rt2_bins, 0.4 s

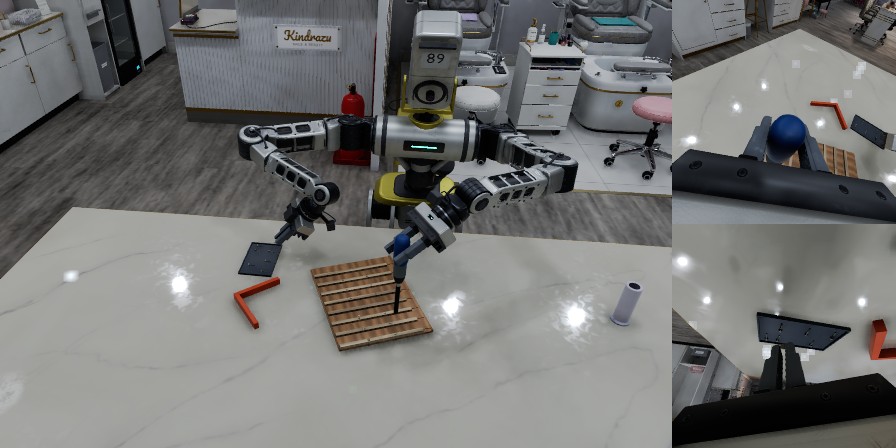R 321 -393 62, 5 -65 -76, 91 34 -23, 6. L 600 -56 259, 42 -74 -53, -87 -49 0, 34. Base. Camera 1492 -57 940, -82 -12 -57, -15 99 0

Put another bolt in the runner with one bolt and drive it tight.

0 151 151 130 147 173 217 254 128 128 128 128 128 128 254 128 128 128
